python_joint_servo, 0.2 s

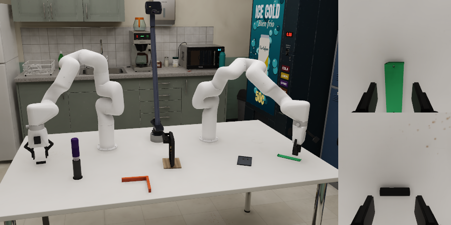R joints -40 6 -26 143 5 32 106, 220 -696 56, 0 0 -100, -7 100 0, 56. L joints -11 35 -35 105 26 48 -17, 470 709 61, 0 -1 -100, 68 -73 0, 48. Camera 1999 -380 785, -94 21 -28, 22 98 0
right.servo_j([-0.698, 0.107, -0.450, 2.494, 0.085, 0.554, 1.852])
right.gripper.move(0.056)
left.servo_j([-0.200, 0.605, -0.617, 1.841, 0.461, 0.846, -0.298])
left.gripper.move(0.048)

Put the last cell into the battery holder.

right.servo_j([-0.698, 0.106, -0.450, 2.494, 0.086, 0.554, 1.852])
left.servo_j([-0.201, 0.607, -0.613, 1.850, 0.465, 0.830, -0.304])
left.gripper.move(0.049)
